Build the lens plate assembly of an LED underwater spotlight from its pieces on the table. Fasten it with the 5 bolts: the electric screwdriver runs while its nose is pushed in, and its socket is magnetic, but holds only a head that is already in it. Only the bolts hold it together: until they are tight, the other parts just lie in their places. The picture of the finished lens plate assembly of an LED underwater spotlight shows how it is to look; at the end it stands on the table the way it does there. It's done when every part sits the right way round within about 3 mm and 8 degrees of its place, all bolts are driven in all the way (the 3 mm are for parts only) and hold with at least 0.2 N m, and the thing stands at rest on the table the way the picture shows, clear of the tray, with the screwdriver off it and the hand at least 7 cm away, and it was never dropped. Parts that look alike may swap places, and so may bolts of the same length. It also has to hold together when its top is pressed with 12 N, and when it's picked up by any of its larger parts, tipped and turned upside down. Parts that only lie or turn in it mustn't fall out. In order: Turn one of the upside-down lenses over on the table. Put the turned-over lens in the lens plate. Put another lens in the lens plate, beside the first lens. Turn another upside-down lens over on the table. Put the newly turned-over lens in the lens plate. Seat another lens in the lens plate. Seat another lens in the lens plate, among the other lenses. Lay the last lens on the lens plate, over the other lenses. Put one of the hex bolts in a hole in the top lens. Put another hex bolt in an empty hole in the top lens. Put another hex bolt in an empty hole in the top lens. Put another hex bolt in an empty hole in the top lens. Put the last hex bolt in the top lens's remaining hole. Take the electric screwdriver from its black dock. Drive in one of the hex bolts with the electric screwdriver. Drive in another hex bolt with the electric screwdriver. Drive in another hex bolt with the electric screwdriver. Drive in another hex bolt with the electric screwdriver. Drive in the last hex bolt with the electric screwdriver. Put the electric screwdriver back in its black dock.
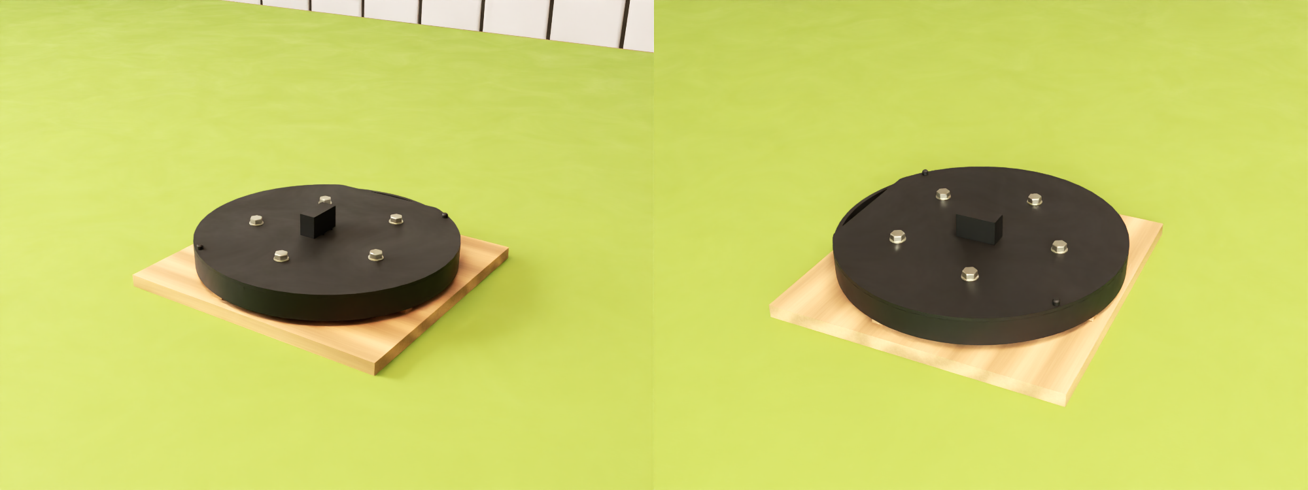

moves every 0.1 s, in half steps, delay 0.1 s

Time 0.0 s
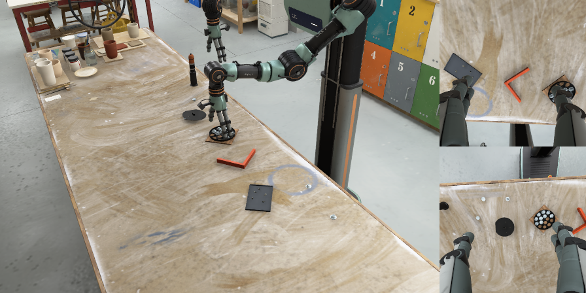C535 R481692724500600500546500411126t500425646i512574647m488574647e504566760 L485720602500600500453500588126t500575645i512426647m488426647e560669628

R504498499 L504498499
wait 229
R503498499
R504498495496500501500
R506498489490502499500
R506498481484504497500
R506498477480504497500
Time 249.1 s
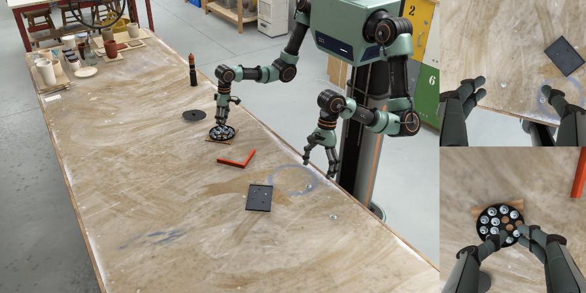C535 R487749667490599492460489409016t500483646i512516647m488516647e562709706 L572724532487597480436508577092t500557646i512448647m488448647e648700563

R488412555500500519500 L559566501525440496500t500493500i500511500m500511500
R487414557500502519500 L553566499523442499500t500492500i500511500m500511500
R487418557501502517500 L544570500521448501500t500491500i500512500m500512500
R487418559501500517500 L535574503516456501500t500491500i500512500m500512500
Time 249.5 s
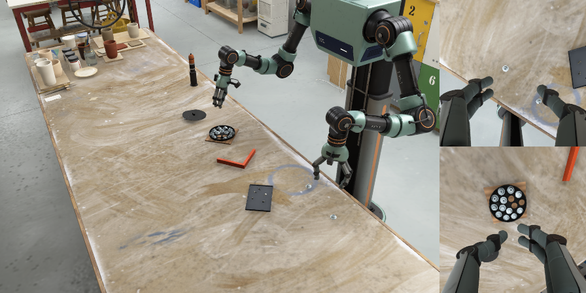C535 R484731678477597492461484409016t500483646i512516647m488516647e560708718 L584738532496600493410499544071t500549646i512461647m488461647e659696560

R486422554499500516500 L524576504512466502500t500491500i500512500m500512500
R486428548499500515500 L513570504508478503500t500491500i500513500m500513500
R488444536501500511500 L504556501504488501500t500489500i500513500m500513500
R492460525499500508500 L502538501502494501500t500488500i500506500m500506500
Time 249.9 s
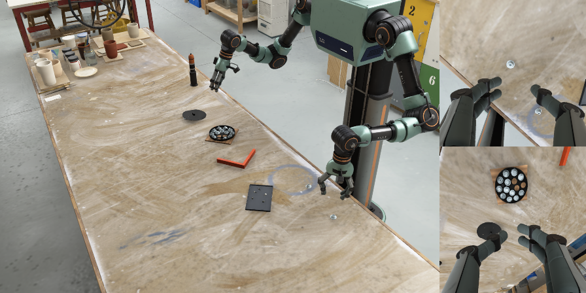C535 R481716689466594492463479409016t500483646i512516647m488516647e555703734 L588753533495600501403495523045t500538646i512476647m488476647e664697562

R496476513 L500520500t500487499i500506499m500506499
R500490506 L502506501t500486499
L502500501t500497499
Lt500491497i500510498m500510498
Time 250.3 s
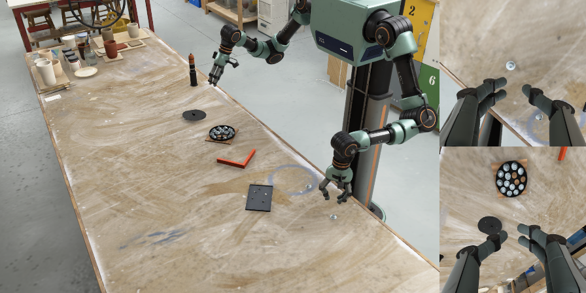C535 R480712691464593492464478409016t500483646i512516647m488516647e552699741 L588758533495600501402495521023t500522645i512483646m488483646e663699565

Lt500484493i500516495m500516495
Lt500476490i500520492m500520492
Lt500483492i500512494m500512494
Lt500509506i500488504m500488504
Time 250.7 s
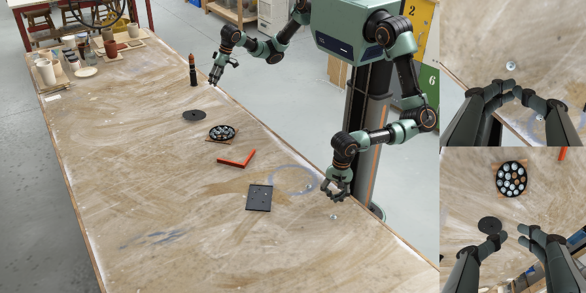C535 R480712691464593492464478409016t500483646i512516647m488516647e552699741 L588758533495600501402495521000t500506639i512498641m488498641e663699565

hold
hold
Li500494502m500494502
hold
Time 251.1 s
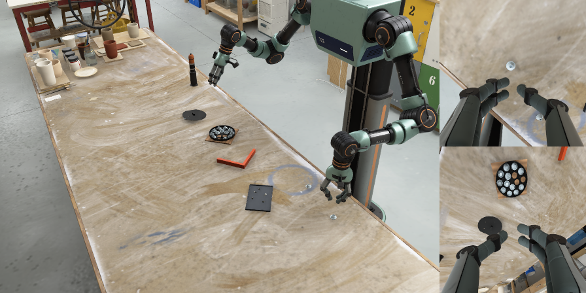C535 R480712691464593492464478409016t500483646i512516647m488516647e552699741 L588758533495600501402495521014t500516645i512485646m488485646e663699565

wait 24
L501504498
L502512494
L501524485
L501534479
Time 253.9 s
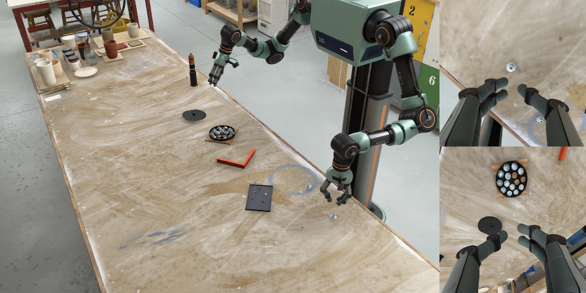C535 R480712691464593492464478409016t500483646i512516647m488516647e552699741 L588759532495600501402495521015t500517645i512484646m488484646e662699565

L501540479
L501538485
L501532492
L503524499
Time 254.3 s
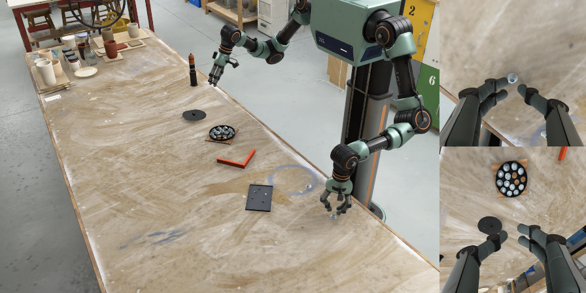C535 R480712691464593492464478409016t500483646i512516647m488516647e552699741 L588768528496600501402495521015t500517645i512484646m488484646e659701566

L501518503
L502512501
L502508501
L502504501
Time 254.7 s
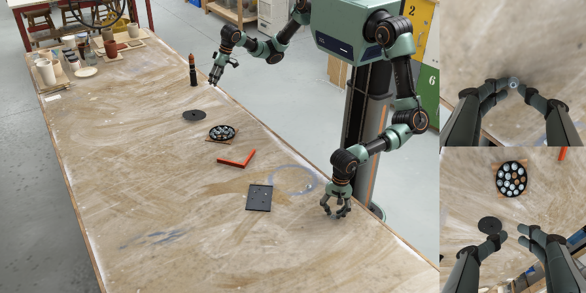C535 R480712691463593492464478409016t500483646i512516647m488516647e552699741 L588771528495600501402495522015t500517645i512484646m488484646e657702568

hold
L500500500
hold
hold
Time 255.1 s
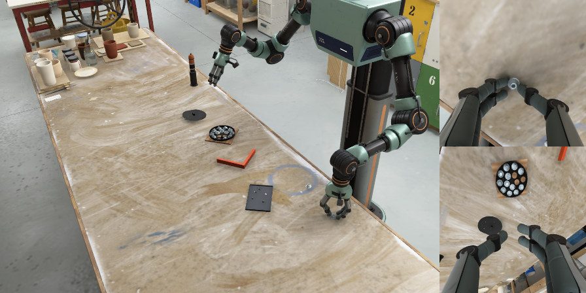C535 R480712691464593492464478409016t500483646i512516647m488516647e552699741 L588772527496600501402495521015t500517645i512484646m488484646e657702568

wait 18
L501500503
hold
hold
hold
hold
hold
hold
hold
hold
hold
hold
hold
hold
hold
hold
Lm500499501
hold
hold
hold
L502500501
hold
hold
L501500498
Lm500498500
hold
hold
hold
hold
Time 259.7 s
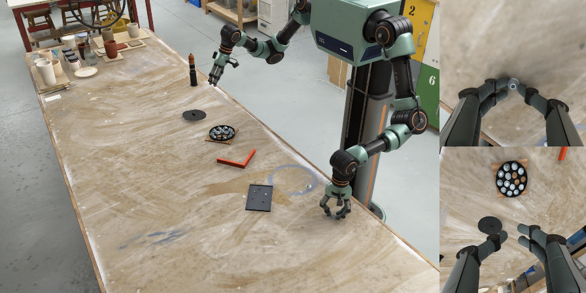C535 R480712691464593492464478409016t500483646i512516647m488516647e552699741 L588772527496600501402495521016t500517645i512484646m488484647e657702568

hold
Lm500499501
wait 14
Lt500498500i500502500m500502500
Lt500495500i500505500m500505500
hold
Lt500495500i500505500m500505500
Lt500501500i500505500m500505500
Lt500501500i500506500m500505500
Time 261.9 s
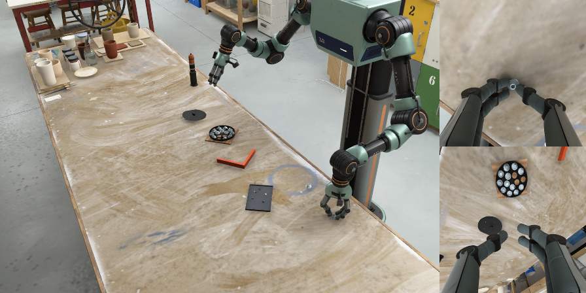C535 R480712691463593492464478409016t500483646i512516647m488516647e552699740 L588772527496600501402495521009t500513646i512487647m488488647e657702568

Li500507499m500505500
Li500507499m500505500
Lt500497499i500504499m500501500
Lt500496498i500504498m500500499
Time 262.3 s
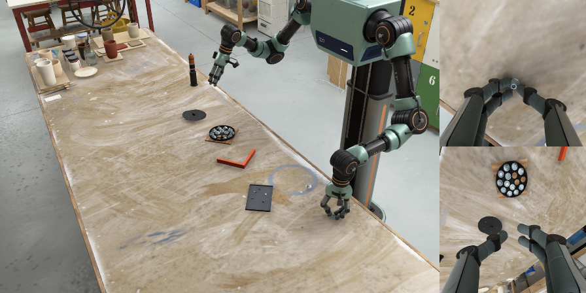C535 R480712691463593492464478409016t500483646i512516647m488516647e552699740 L588772527496600501402496521007t500515646i512489648m488494647e657702568

Lt500495498m500501499
Lt500496499
hold
hold
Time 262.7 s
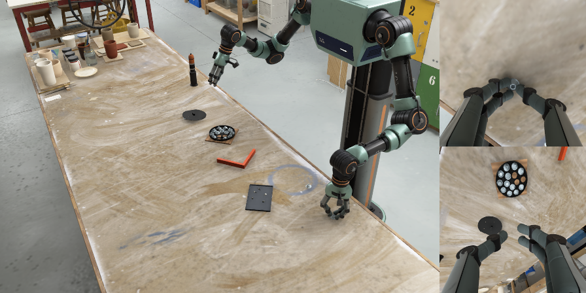C535 R480712691464593492464478409016t500483646i512516647m488516647e552699740 L588772527496600501402496521004t500513645i512489647m488495646e657702568

hold
hold
L500500500
L500498500
L500494500
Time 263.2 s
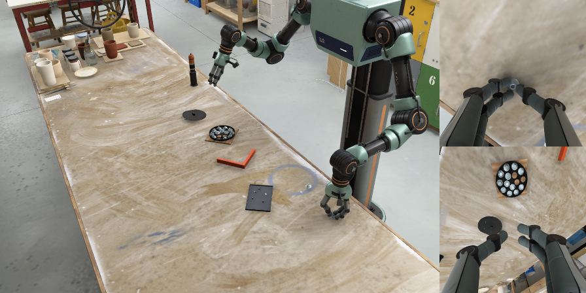C535 R480712691463593492464478409016t500483646i512516647m488516647e552699740 L588772527496600501402496521004t500513646i512489647m488495646e657702568

L500490500
L502480501
L501472503502500501500
L499462504504500499500
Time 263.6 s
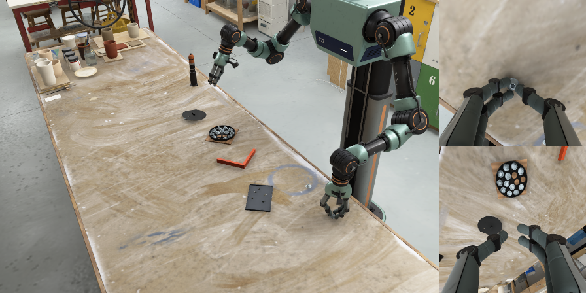C535 R480712691464593492464478409016t500483646i512516647m488516647e552699741 L587770527495600501402495521004t500513646i512489647m488495646e657702567

L492452506506500496500
L477450511509500492500
L458454518511500491500
L439470526516500490500
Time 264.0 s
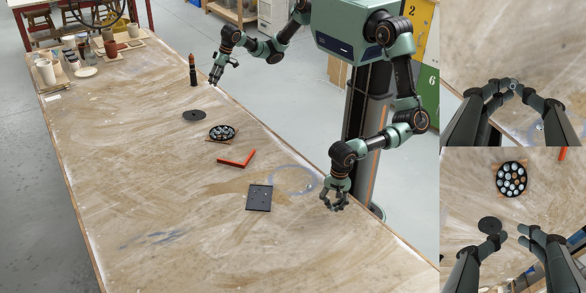C535 R480712691463593492464478409016t500483646i512516647m488516647e552699741 L585762528498600505402497521004t500513646i512489647m488495646e655700565

L424484532516500489500
L414490537516500489500
L412492538516500489500
L421496535514500490500
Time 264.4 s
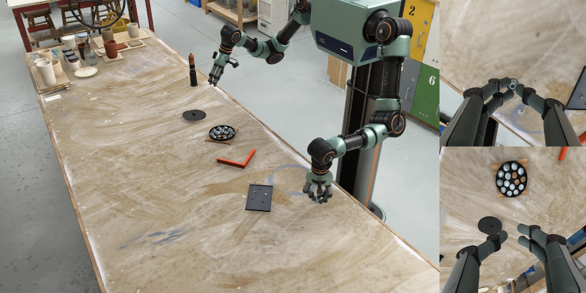C535 R480712691463593492464478409016t500483646i512516647m488516647e552699740 L571757535505598516402502521004t500513646i512489647m488495646e634703568

L433498530511500491500
L450500523509500492500
L470500515506500496500
L487500508
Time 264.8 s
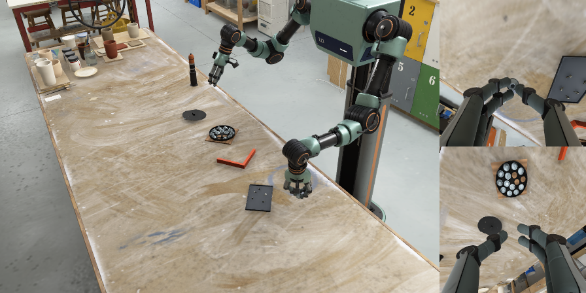C535 R480712691464593492464478409016t500483646i512516647m488516647e552699741 L556757541512596526403507521004t500513646i512489647m488495646e614698571

L497498503
hold
hold
hold
